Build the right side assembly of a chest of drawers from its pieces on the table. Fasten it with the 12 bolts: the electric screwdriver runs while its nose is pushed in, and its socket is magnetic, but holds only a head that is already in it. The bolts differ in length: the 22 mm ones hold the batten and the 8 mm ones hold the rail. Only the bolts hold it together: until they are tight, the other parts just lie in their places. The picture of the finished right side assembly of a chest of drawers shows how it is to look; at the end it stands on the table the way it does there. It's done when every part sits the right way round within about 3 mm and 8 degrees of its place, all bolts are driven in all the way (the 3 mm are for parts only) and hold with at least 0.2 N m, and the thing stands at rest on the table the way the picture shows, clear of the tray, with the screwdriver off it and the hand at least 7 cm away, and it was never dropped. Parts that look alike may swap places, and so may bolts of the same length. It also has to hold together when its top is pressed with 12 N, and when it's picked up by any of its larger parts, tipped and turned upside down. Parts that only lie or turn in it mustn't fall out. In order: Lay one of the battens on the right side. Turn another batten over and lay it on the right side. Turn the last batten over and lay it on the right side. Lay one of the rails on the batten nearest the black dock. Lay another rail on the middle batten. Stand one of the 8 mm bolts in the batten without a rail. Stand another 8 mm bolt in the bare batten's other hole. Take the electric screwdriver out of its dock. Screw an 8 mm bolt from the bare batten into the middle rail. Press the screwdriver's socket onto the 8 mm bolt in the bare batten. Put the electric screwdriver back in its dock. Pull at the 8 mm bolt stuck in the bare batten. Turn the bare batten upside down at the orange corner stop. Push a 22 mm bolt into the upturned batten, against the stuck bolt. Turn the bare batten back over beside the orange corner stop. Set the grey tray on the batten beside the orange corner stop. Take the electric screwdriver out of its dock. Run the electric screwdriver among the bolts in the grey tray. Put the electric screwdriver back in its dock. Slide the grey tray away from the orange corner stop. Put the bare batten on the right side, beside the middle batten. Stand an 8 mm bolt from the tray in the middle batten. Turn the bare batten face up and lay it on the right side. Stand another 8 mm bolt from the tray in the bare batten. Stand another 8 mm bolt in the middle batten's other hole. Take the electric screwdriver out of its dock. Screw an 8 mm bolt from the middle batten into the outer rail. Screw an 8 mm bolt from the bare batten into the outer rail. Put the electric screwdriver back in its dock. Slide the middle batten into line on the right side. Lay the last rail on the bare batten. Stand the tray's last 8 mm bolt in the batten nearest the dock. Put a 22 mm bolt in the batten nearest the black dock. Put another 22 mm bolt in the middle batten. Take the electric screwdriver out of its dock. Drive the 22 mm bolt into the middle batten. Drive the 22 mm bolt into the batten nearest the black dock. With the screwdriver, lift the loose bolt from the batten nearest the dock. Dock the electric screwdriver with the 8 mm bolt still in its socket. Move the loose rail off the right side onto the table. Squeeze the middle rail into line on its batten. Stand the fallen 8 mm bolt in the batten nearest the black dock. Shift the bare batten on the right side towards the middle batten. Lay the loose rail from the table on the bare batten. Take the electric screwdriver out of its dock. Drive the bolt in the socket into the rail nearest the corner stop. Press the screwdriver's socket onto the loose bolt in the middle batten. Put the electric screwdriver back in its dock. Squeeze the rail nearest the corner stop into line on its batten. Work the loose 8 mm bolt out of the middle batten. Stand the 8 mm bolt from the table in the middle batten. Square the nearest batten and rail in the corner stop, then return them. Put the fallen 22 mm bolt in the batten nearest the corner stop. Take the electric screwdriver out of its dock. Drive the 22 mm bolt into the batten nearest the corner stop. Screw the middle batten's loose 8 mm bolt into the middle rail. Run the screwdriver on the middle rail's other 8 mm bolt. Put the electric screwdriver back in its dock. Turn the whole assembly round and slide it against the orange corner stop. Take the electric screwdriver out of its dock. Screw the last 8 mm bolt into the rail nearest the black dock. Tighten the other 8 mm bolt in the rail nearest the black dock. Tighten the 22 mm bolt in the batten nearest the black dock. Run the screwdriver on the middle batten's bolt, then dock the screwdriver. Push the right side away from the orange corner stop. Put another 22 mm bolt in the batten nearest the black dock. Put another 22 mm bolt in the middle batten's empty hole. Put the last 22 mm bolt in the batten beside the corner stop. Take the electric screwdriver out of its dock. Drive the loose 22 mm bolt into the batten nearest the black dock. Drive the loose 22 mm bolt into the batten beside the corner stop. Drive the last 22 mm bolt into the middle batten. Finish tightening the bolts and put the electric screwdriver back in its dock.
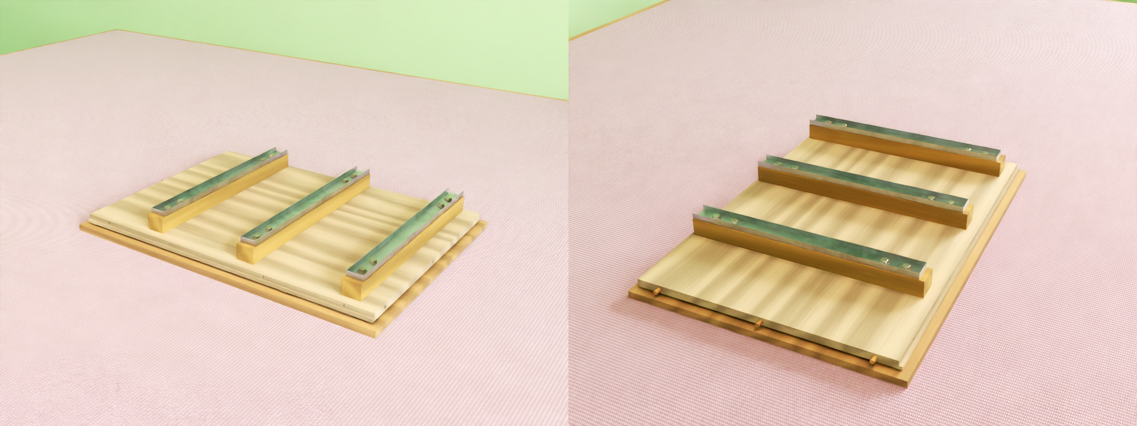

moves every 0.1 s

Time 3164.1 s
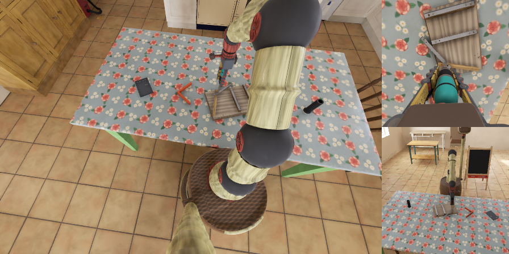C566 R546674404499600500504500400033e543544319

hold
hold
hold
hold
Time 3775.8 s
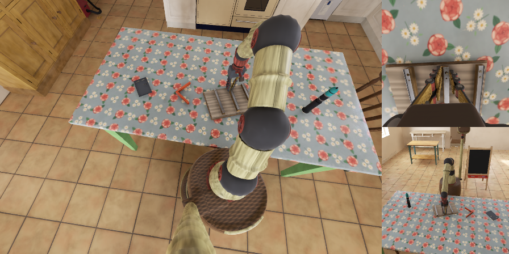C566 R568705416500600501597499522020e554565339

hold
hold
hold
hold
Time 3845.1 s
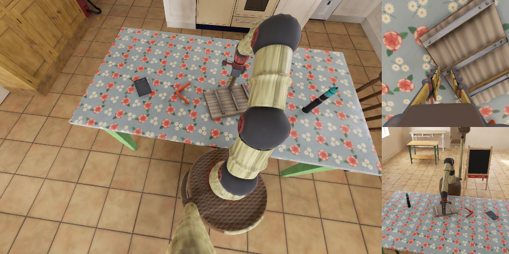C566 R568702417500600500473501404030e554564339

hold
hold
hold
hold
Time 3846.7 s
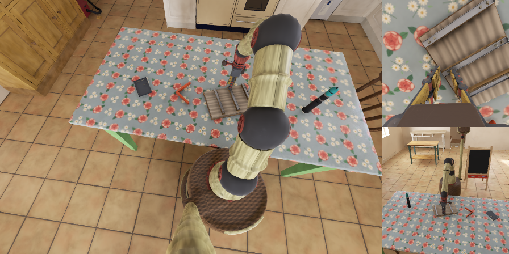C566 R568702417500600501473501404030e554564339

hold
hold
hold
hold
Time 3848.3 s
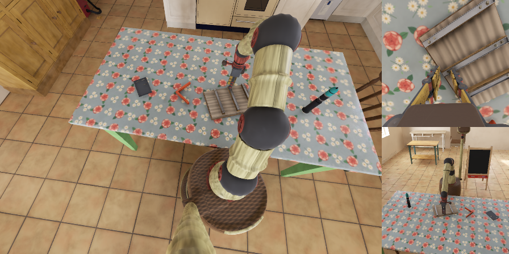C566 R568702417500600501473501404030e554564339

hold
R499497499
hold
R499497500
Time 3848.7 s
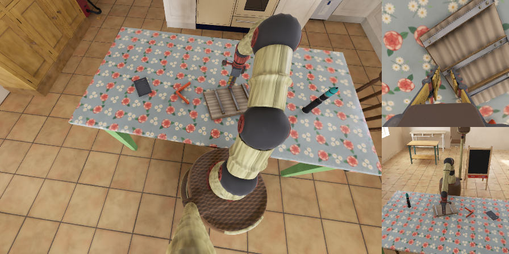C566 R568702417500600501473501404030e554564338

hold
R500498500
hold
R500497499
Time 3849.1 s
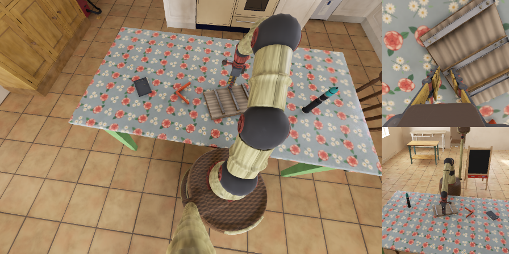C566 R568702417500600501473501404030e554564339

R500497499
hold
hold
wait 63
R500496498
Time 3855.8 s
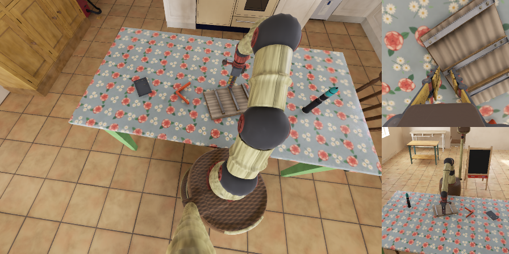C566 R568702417500600501473501404030e554564339

R500494498
R500492498
R500491497
R499490497
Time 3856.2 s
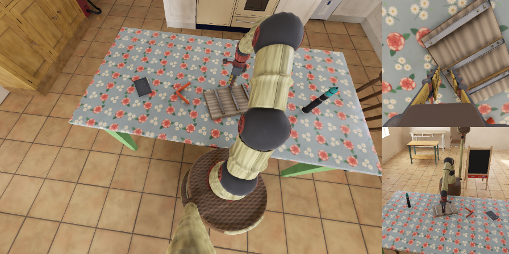C566 R568699417500600501473501404030e554563337

R499490498
R499491499
R499493499
R499495499
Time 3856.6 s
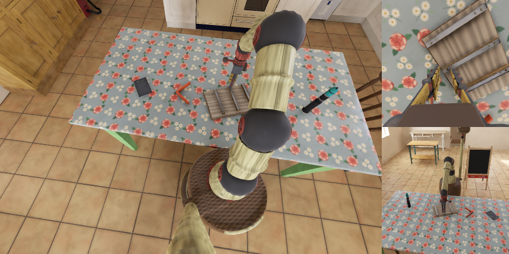C566 R568696417500600501473501404030e554561336

hold
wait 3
R500498499500500500470
R500498498500498500500
R500499498500494500500
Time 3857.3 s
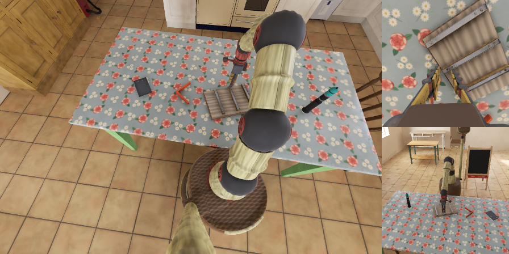C566 R568696417500600500474501404029e554561336

R500499496500488500500
R500498496501482500500
R500497494501475500500
R500497493500470500500
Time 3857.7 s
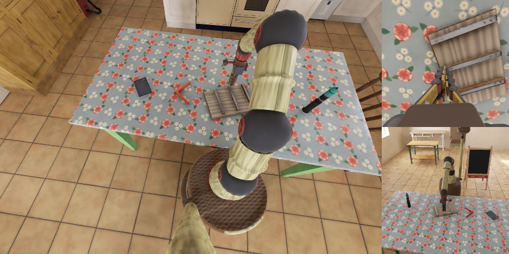C566 R568696416500600501499501400000e554560335

R500498492500467500500
R500498492500467500500
R501498492500466500500
R501498493500466500500
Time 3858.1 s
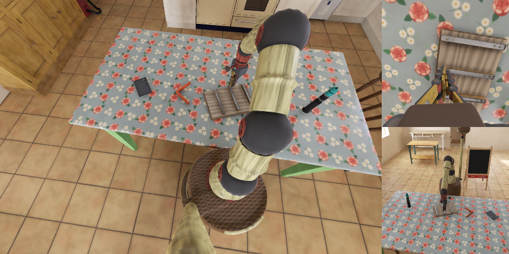C566 R569696413500600501547501412000e554559333

R500498493500466500500
R499497492500466500500
R500497492500466500500
R500498492500466499500
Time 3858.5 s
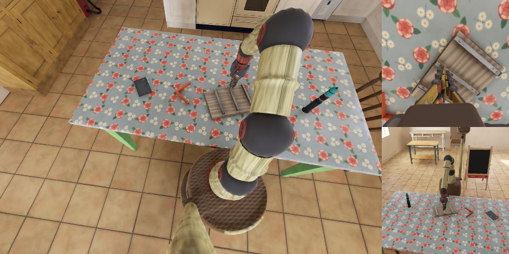C566 R569696411500600501584501445000e554558332

R500499492500466499500
R500499492500466500500
R501499493500468500500
R500500493500470500500
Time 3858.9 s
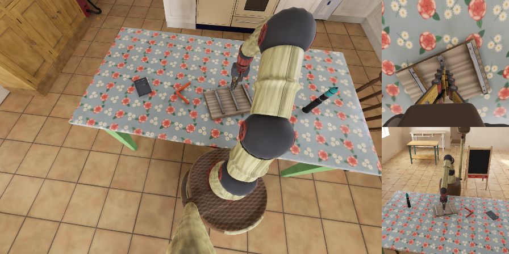C566 R569696408500600501600500492000e554557330

R500502494500475500500
R500504495500481500500
R500505496500488500500
R500504497500494500500
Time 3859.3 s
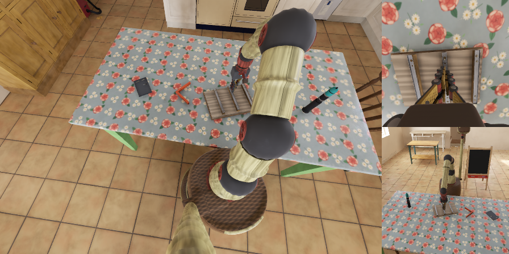C566 R569698407500600501598499520000e555557330

R500502498
R499501499
hold
hold
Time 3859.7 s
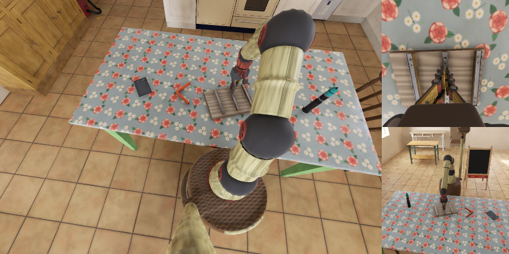C566 R569700406500600501597499523000e555558331

hold
hold
R500498499
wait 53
R499499499
R499500499
R500502499
R500503499
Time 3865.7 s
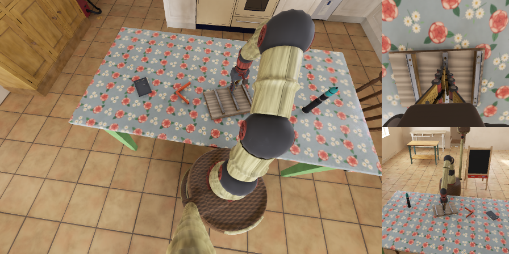C566 R569700406500600501597499523000e555558331

R500503499
R500503499
R500502499
R499502500
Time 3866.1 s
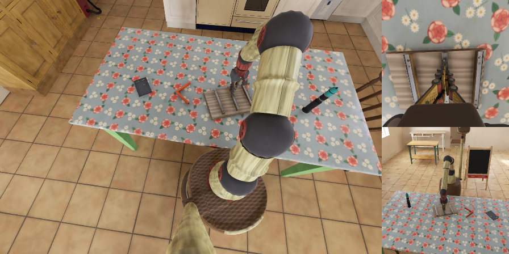C566 R570702406500600501597500523000e555559332

R499501501
R498500502
R498498503
R498498503
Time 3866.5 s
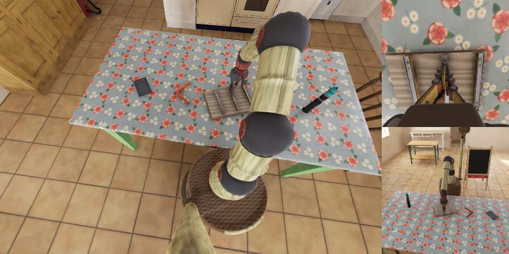C566 R569703408500600501597500523000e555560333

R499498503
R499498504
R499498504
R498498503
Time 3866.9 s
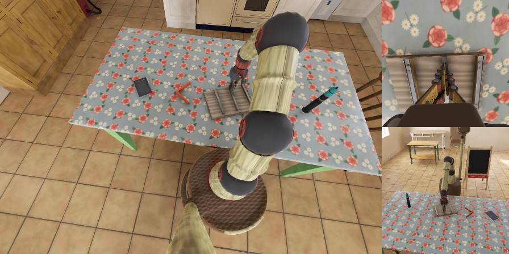C566 R569703410500600501597500523000e555561334

R499498499
R500499498
hold
hold
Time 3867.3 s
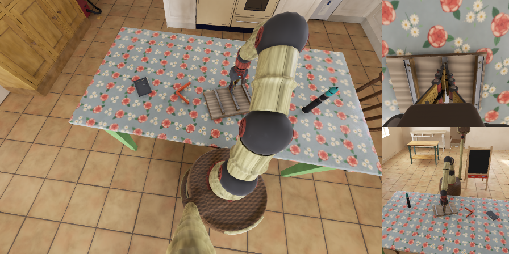C566 R569703410500600501597500523000e555561334

hold
hold
hold
hold
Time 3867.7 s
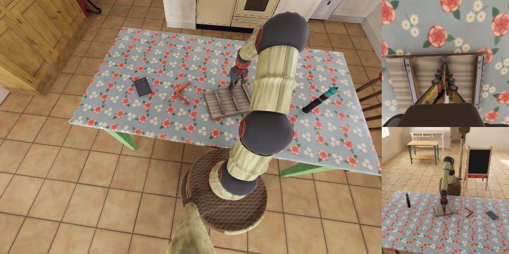C566 R569703410500600501597500523000e555561334

R499497499
R499496499
R500494499
R500493500500500500514
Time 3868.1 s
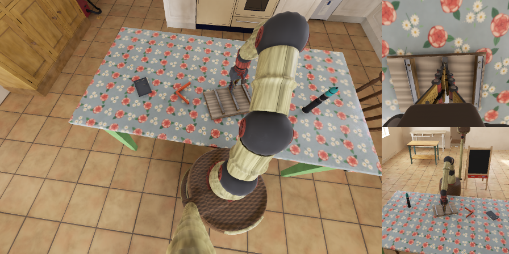C566 R569702410500600501597499523000e555561334

R499491502500500500512
R498490504
R497488507
R497488510
